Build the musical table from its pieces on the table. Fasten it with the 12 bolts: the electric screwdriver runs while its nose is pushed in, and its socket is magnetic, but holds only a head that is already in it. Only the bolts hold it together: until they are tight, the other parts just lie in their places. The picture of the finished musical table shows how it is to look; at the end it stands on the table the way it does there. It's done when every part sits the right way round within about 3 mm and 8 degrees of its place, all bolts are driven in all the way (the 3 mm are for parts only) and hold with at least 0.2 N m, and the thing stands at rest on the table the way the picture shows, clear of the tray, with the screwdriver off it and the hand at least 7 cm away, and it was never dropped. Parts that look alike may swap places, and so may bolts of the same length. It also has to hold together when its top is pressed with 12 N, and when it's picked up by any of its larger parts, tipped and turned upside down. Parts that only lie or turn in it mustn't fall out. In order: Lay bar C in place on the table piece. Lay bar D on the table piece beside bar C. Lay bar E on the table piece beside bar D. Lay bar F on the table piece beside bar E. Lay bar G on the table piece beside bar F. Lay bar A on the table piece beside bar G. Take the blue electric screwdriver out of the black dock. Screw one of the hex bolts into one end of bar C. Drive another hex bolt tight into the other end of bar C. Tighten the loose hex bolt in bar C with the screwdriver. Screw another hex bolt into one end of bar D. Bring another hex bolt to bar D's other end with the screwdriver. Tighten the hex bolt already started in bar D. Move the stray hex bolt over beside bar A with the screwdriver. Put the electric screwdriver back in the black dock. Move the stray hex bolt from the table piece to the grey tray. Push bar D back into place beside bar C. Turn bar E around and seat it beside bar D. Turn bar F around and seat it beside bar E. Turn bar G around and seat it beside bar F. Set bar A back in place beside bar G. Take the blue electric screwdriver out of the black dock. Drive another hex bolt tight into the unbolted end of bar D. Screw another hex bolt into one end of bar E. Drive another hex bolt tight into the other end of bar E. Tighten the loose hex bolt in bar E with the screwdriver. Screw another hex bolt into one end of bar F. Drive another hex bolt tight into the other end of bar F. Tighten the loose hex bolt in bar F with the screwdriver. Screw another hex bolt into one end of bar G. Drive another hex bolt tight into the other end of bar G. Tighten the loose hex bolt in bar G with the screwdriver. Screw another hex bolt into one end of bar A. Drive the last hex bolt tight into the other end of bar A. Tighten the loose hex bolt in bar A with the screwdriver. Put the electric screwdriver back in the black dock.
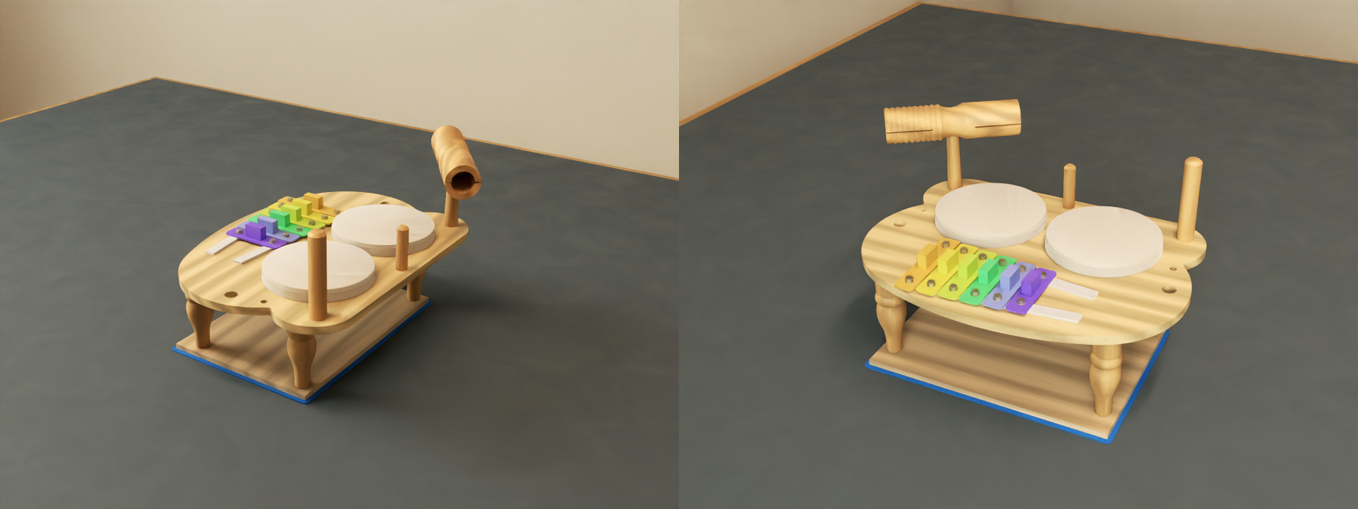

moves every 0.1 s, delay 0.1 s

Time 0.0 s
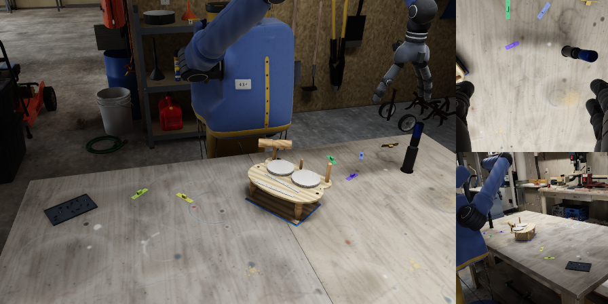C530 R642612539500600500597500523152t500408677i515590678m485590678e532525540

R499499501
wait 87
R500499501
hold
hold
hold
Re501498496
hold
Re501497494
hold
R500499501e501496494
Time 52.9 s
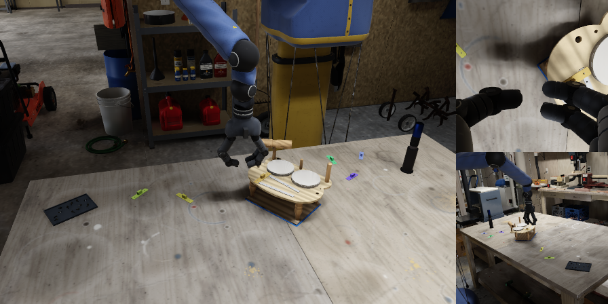C530 R506661508500600500600500505023t500477659i515522660m485522660e450521585

R462507505500528500500
R462507506499527500500e487506516
R462506505499526501500
R462507505500526501500
R461508505500527500500
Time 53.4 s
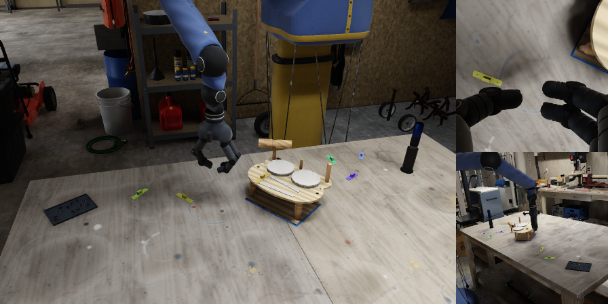C530 R486666510500600500591500459023t500477659i515522660m485522660e443523593

R460505504499527500500
R458507505500527501500
R458508504500526500500
R463512504499521500500
R470516504499515501500
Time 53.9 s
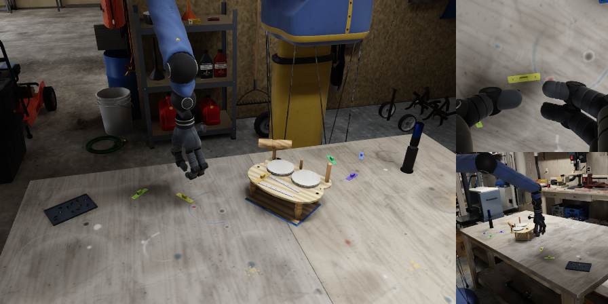C530 R463671512500600500560500420023t500477659i515522660m485522660e437527601

R484518502500509501500
R496516500500504500500e506506490
R501508500
R501500501499500501500
hold
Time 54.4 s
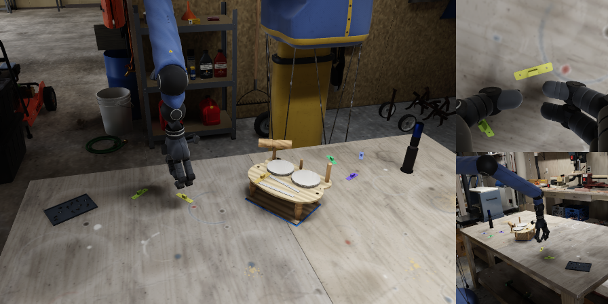C530 R457679512500600500550500413023t500477659i515522660m485522660e438530601

hold
hold
hold
hold
hold
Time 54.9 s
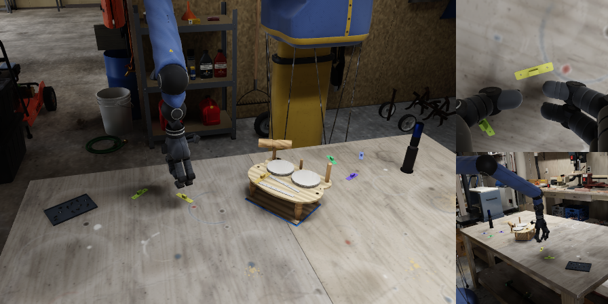C530 R457679512500600500550500413023t500477659i515522660m485522660e438530601

hold
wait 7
R501502501
R501509500
R503515501
R504519502
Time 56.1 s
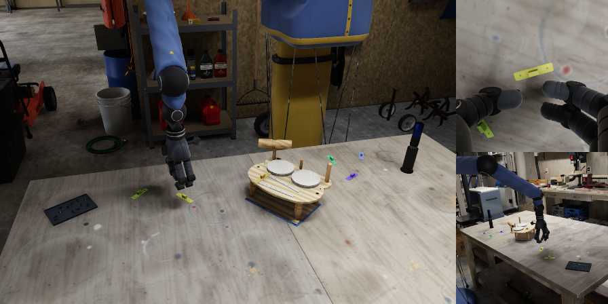C530 R457681512500600500550500413023t500477659i515522660m485522660e439531600

R503521502500501500500
R502521502
R501516502
R501511502
R502507502e506504493
